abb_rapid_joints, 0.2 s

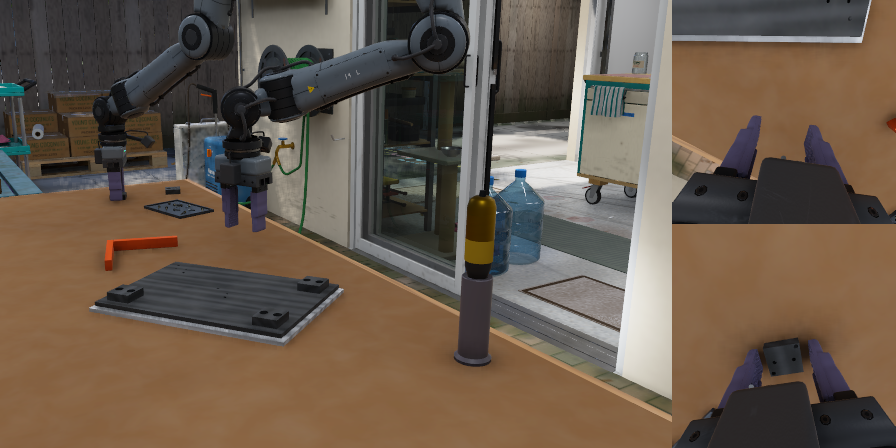R joints 3 7 73 59 2 -66 -44, 159 -619 14, 0 1 -100, -51 -86 0, 56. L joints -12 8 -53 91 20 -76 50, 200 10 72, -1 0 -100, 29 -96 -1, 53. Torso joints 648. Base. Camera 905 1049 400, -64 -72 -26, -75 66 1
T_ROB_R: MoveAbsJ [2.9,6.9,72.6,58.6,2.1,-66.1,-44.0], vmax, fine, tool0;
T_ROB_R: g_MoveTo 55.7;
T_ROB_L: MoveAbsJ [-12.4,8.4,-53.0,90.7,20.3,-76.2,50.2], vmax, fine, tool0;
T_ROB_L: g_MoveTo 52.7;
Set_torso [647.9];
Set_base [0.0,0.0,0.0];

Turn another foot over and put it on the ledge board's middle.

T_ROB_R: MoveAbsJ [2.8,6.8,72.5,58.7,2.2,-66.1,-44.0], vmax, fine, tool0;
T_ROB_R: g_MoveTo 15.7;
Set_base [0.0,0.1,0.0];
